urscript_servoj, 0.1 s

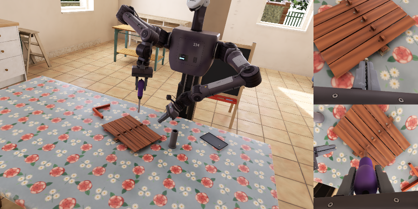R joints 125 35 -121 106 -73 24 -51, 476 -165 293, 0 0 -100, 47 -88 0, 35. L joints 83 33 -122 111 -15 -21 -94, 425 -41 91, 29 -58 -76, -89 -45 1, 2. Torso joints 756. Base. Camera 1495 277 781, -84 -28 -46, -37 92 12
servoj([2.1855, 0.6115, -2.1074, 1.8437, -1.2823, 0.4269, -0.8948]) # right
rq_move(175) # right
servoj([1.4435, 0.5797, -2.1262, 1.9456, -0.2568, -0.3630, -1.6356]) # left
rq_move(251) # left
set_torso([0.756])
set_base([0.000, 0.000, 0.0000])

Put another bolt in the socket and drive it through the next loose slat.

servoj([2.1820, 0.6110, -2.1090, 1.8441, -1.2792, 0.4230, -0.8934]) # right
rq_move(255) # right
servoj([1.2870, 0.5990, -2.1771, 1.8510, 0.1728, -0.2529, -1.9108]) # left
rq_move(254) # left
set_torso([0.759])
set_base([0.000, 0.000, 0.0006])
